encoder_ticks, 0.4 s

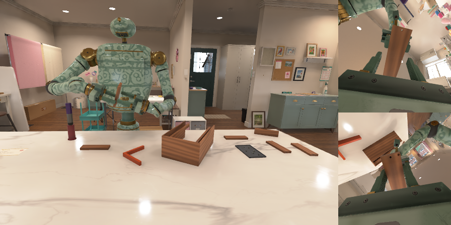R joints 36 41 -49 114 114 -55 172, 384 -17 268, 1 94 -35, -87 18 46, 43. L joints 14 17 -24 92 152 -78 137, 398 21 281, 1 -94 35, 87 -17 -47, 66. Torso joints 390. Base. Camera 1358 183 417, -97 11 -23, 10 99 2
2456,2513,1486,3349,3339,1424,4009,43,2212,2244,1773,3093,3777,1159,3609,66,390,0,0,2048

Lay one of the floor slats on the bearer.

2456,2513,1486,3349,3340,1424,4009,33,2217,2231,1763,3099,3755,1181,3608,66,390,0,0,2048
